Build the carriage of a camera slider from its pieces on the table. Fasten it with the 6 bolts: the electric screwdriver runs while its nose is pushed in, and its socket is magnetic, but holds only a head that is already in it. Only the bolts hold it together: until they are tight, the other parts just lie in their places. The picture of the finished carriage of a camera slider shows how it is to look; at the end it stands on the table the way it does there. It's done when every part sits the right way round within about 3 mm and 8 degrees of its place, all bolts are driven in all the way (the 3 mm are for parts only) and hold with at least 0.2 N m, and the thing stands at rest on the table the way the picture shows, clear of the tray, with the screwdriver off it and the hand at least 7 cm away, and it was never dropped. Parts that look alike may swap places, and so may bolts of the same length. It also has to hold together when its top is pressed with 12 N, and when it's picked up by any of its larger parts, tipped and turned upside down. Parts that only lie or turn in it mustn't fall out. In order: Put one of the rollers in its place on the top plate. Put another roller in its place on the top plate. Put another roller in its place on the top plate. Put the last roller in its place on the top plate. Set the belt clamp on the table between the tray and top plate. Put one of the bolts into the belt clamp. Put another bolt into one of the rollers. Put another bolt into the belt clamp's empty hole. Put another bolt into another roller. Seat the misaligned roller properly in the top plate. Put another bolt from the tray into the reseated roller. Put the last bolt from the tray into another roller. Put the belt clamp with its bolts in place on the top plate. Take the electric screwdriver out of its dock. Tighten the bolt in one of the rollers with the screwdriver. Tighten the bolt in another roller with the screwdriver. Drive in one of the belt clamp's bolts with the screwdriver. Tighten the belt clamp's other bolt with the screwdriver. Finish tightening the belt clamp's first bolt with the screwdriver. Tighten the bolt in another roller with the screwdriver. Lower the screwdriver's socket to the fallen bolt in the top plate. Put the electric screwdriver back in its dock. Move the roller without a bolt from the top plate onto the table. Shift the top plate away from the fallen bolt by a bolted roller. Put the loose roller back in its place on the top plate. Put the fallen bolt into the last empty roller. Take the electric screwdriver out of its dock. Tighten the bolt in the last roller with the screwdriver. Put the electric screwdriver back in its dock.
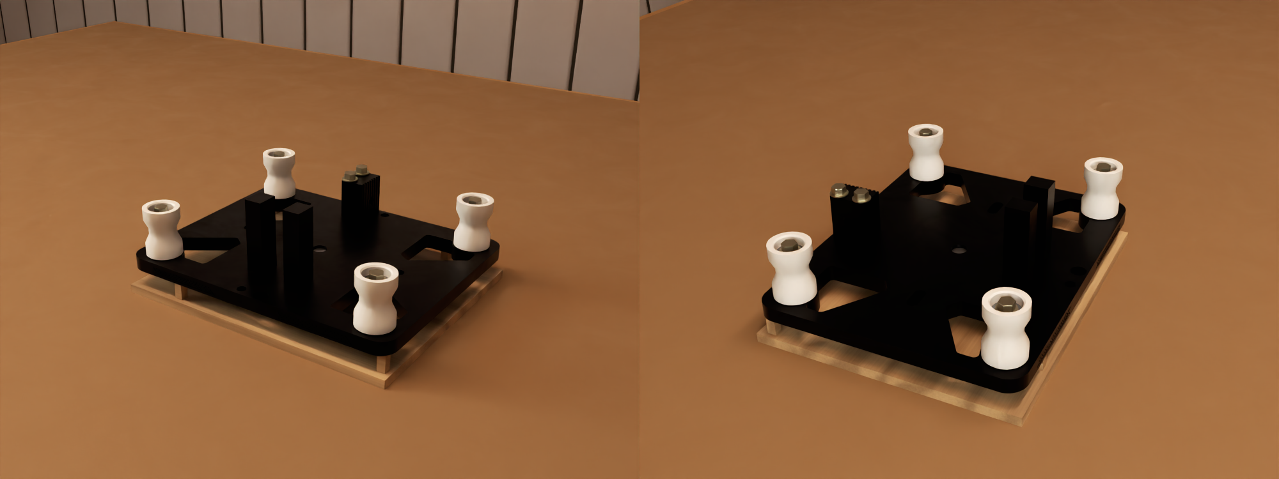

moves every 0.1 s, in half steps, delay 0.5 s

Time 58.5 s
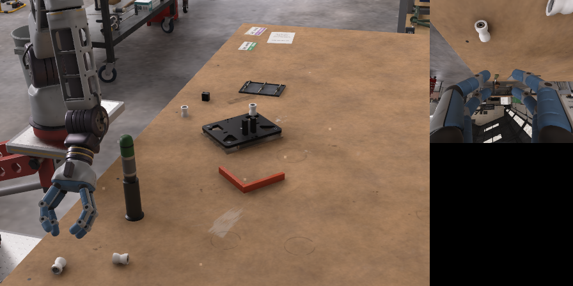C528 R409705542486561422598500483036t518474647i518526647m482527647r482473647e406577615

hold
hold
hold
hold
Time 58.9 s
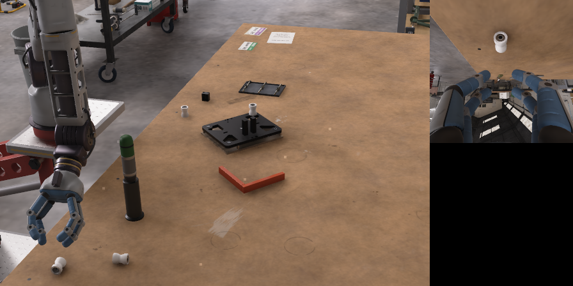C528 R403712544487557419599500484036t518474647i518526647m482527647r482473647e406583608

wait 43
R501506504503500503500
R503512508507502508500
R503512508514504516500
R501506504522506522500
R503502503530508521500
R503502503534510518500
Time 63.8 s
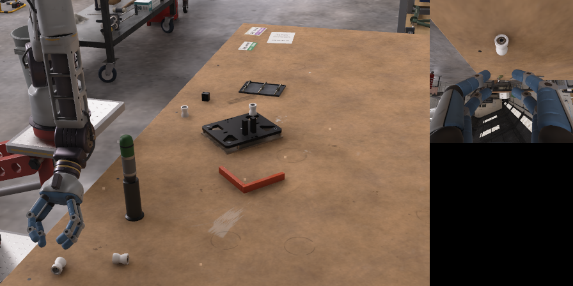C528 R403713544487558420599500484036t518474647i518526647m482527647r482473647e407583608

R503502503534510512500
R503504503532508508500
R503500503532508506500
R504500501529506505500
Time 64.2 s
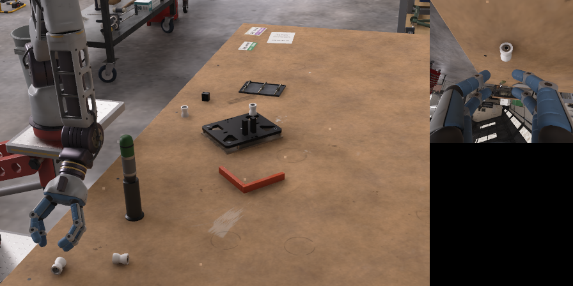C528 R403715546475566429597516481036t518474647i518526647m482527647r482473647e410581611

R504500501529506505500
R503502501529506505500
R501502502530506502500
R501502502530506502500
